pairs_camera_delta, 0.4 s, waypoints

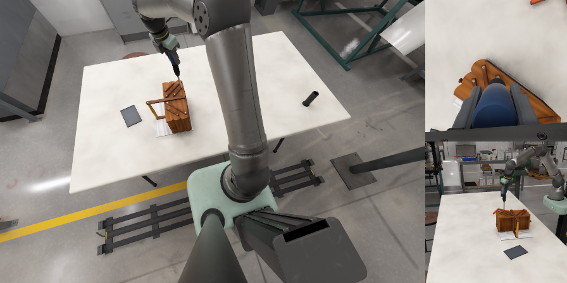R -179 -381 658, 14 22 97, 81 54 -24, 34. Base. Camera 780, 0 -40 -91

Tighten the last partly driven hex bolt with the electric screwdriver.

position x=+0 y=+2 z=+4 rotation rx=-0.1 ry=-0.1 rz=+0.1 grip=-10 | base forward=+0 left=+0 turn_left=+0.0
